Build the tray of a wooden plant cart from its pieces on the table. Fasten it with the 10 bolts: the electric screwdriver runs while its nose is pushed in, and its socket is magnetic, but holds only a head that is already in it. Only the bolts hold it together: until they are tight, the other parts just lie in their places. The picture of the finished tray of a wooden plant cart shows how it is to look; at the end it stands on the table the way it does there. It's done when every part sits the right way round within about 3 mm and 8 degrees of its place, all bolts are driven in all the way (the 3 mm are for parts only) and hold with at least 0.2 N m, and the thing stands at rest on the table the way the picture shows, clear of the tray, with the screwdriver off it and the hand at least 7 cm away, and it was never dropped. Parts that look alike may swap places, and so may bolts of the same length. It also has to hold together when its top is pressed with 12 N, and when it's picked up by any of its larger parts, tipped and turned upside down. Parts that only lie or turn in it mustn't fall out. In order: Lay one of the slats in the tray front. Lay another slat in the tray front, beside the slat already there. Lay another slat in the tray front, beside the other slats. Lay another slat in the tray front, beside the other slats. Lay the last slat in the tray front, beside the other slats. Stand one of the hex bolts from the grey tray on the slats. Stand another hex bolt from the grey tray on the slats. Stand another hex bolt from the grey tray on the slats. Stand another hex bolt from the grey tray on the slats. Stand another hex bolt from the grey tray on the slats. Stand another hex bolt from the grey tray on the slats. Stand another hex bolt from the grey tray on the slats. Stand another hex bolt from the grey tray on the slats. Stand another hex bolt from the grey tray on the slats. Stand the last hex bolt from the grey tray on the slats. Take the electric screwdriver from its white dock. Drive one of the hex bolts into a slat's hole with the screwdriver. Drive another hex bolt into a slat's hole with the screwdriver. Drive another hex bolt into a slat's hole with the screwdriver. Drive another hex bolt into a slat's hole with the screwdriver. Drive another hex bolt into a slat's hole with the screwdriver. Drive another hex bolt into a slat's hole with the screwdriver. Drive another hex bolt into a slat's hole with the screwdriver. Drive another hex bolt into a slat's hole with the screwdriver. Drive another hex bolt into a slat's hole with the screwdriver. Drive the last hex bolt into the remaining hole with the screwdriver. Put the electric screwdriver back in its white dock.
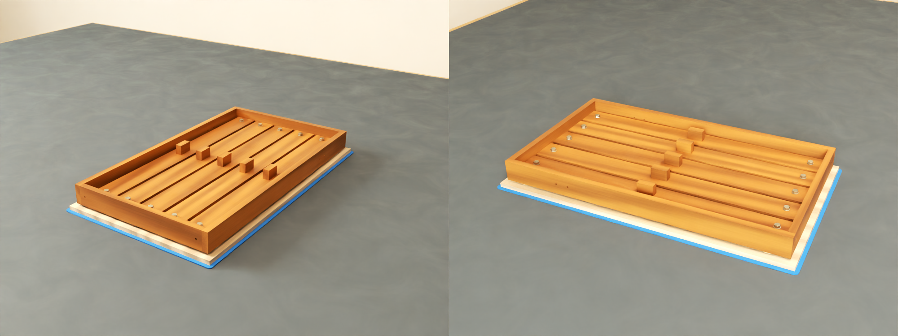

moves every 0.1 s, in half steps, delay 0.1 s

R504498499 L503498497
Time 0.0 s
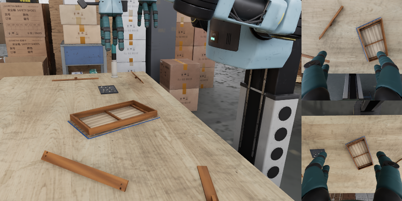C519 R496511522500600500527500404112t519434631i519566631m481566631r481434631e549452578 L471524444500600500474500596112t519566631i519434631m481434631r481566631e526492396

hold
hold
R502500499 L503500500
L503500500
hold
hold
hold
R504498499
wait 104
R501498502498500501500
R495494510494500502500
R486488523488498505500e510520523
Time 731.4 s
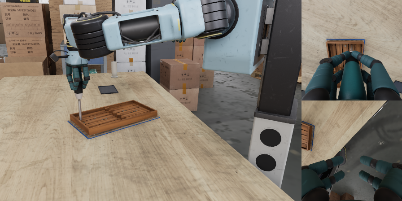C519 R537536573500600501550499587031t519477609i519523609m481523609r481477609e609503577 L434566476499600499438500578000t520507629i519490631m481495629r481507631e466515406

hold
hold
hold
L502508499
hold
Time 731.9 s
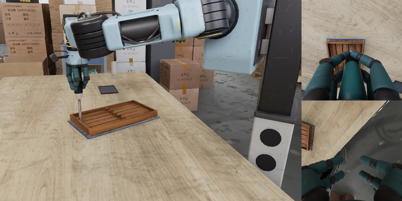C519 R537536573500600501549499587031t519477609i519523609m481523609r481477609e609503577 L434566475499600499437500578000t521504628i519489631m481498628r481509631e466515406

hold
hold
Le503512500
hold
hold
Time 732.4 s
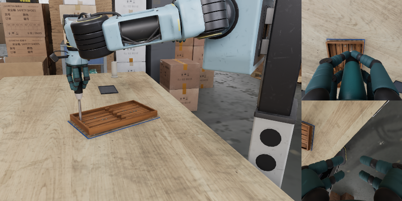C519 R537536573500600501550499587031t519477609i519523609m481523609r481477609e609503577 L434566476499600499438500578000t521505629i519490631m481497629r481508631e466516406

L500504497
L500498497
L500492497
L502488496
L503486497
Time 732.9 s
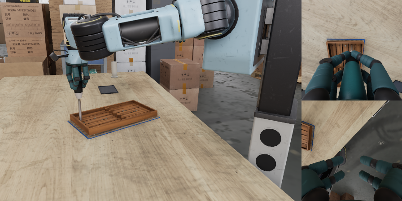C519 R537536574500600500550499587031t519477609i519523609m481523609r481477609e609503577 L434565475500600499438500578000t521505629i519490631m481496629r481508631e466516406

L503484497
L502482499
hold
hold
L502496499
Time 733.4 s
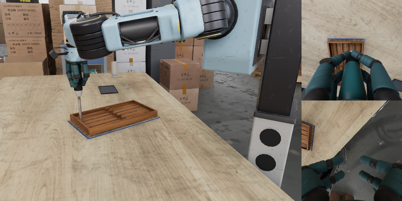C519 R537536573500600501550499587031t519477609i519523609m481523609r481477609e609503577 L434563475500600500438500578000t521506629i519490631m481496629r481508631e466515405

hold
hold
hold
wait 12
L503496497
L504486499
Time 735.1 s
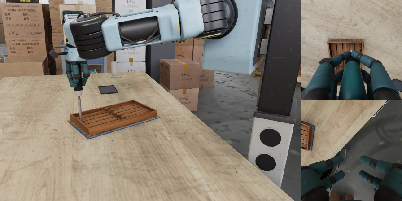C519 R537536574500600500550499587031t519477609i519523609m481523609r481477609e609503577 L434563475500600500438500578000t521506629i519490631m481496629r481508631e466515406

L508476501
L518466505
L533464514
L552470523
L565480528500498500500
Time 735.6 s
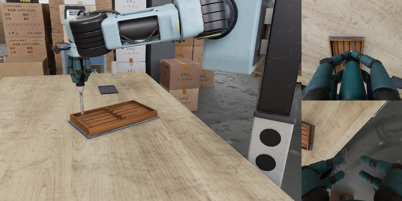C519 R536536573501600501550499587031t519477609i519523609m481523609r481477609e609503577 L436560476499600500438500578000t521506629i519490631m481496629r481508631e466514406

L563488527
L552494520
L533496511
hold
hold
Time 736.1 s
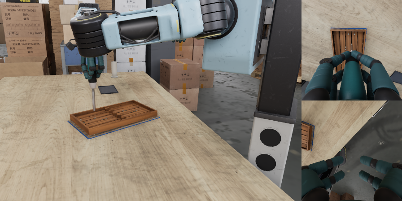C519 R537536574500600500550499587031t519477609i519523609m481523609r481477609e609503577 L447557481499600500437500578000t521506629i519490631m481496629r481508631e466514407

hold
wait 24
L502498499
L499506496
L498514494500502497500
L499520493
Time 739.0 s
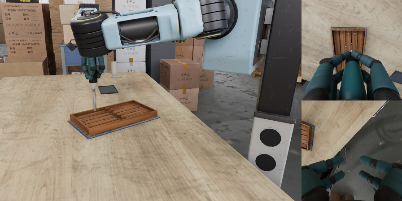C519 R537536574500600500550499587031t519477609i519523609m481523609r481477609e609503577 L447558481500600499437500578000t521506629i519490631m481496629r481508631e466514407

L500524494
L502522496500500500500
L502520496
L500516497
L502512499
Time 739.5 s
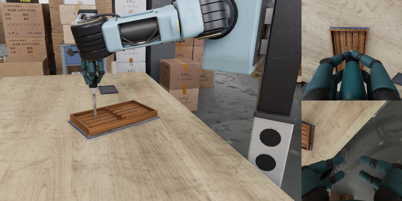C519 R537536574500600500549499587031t519477609i519523609m481523609r481477609e609503577 L447563481501600499438501578000t521506629i519490631m481496629r481508631e466516407

L502510499
L502506499
L502506499
hold
hold
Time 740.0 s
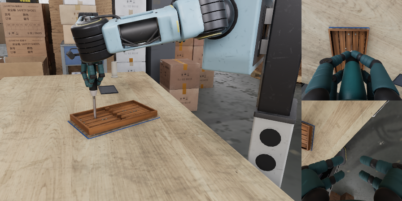C519 R537536574500600500550499587031t519477609i519523609m481523609r481477609e609503577 L447565481501600499438501578000t521506629i519490631m481496629r481508631e466517407

hold
L500502497
hold
hold
hold
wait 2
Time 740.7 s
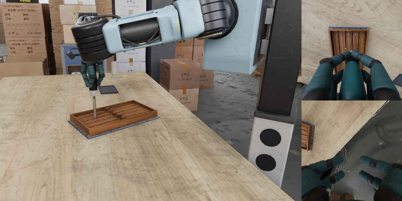C519 R537536574500600500550499587031t519477609i519523609m481523609r481477609e609503577 L447565481501600499438501578000t521506629i519490631m481496629r481508631e466517407

L500500497500504500500
L502502496500520500500
L502502496500540500500
L500502497500566500500
L500502497500588500500
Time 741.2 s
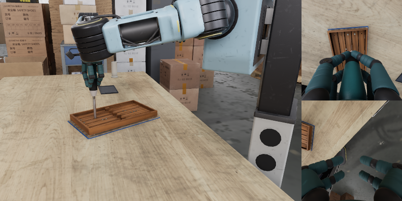C519 R537536574500600500549499587031t519477609i519523609m481523609r481477609e609503577 L447565481501600499447501585000t521506629i519490631m481497629r481508631e466517407

L500502497500604500500
L500500497500610500500
L500500497500606500500
L500500497500596500500
L502498499500576500500
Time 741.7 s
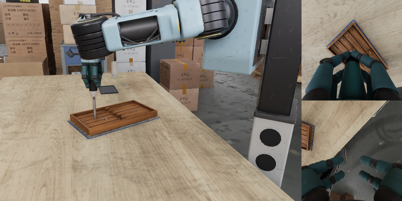C519 R537536574500600500550499587031t519477609i519523609m481523609r481477609e609503577 L447565480500600499512501599000t521506629i519490631m481496629r481508631e466516407

L502498499502548499500
L502498499503508500500
L500498497501466502500
L502498496500426500500
L502498496500398500500
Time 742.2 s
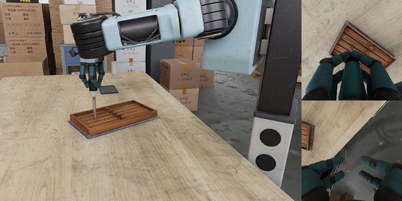C519 R537536574500600500550499587031t519477609i519523609m481523609r481477609e609503577 L447565480500600499527501596000t521506629i519490631m481496629r481508631e466515406

L503498497500382500500
L503498497500378500500
L504498499500388500500
L504498499500408500500
L502498499500440500500
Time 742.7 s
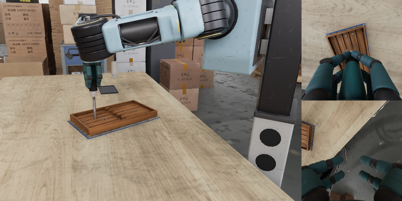C519 R537536574500600500549499587031t519477609i519523609m481523609r481477609e609503577 L447565480501600499454501589000t521506629i519490631m481496629r481508631e466517406

L502498499500468500500
hold
hold
hold
hold
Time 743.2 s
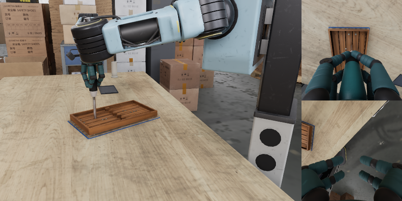C519 R537536574500600500550499587031t519477609i519523609m481523609r481477609e609503577 L447565480501600499437501578000t521506629i519490631m481496629r481508631e466518407

hold
hold
L500496497
L500492497
L500486497
L502476499
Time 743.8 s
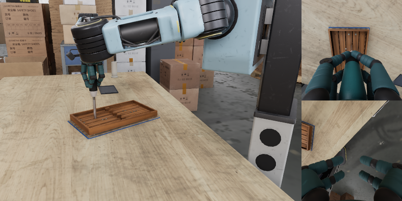C519 R537536574500600500550499587031t519477609i519523609m481523609r481477609e609503577 L447565480501600499438501578000t521506629i519490631m481496629r481508631e466518407

L503468500
L504462499
L506462500
L507468502
L505476503
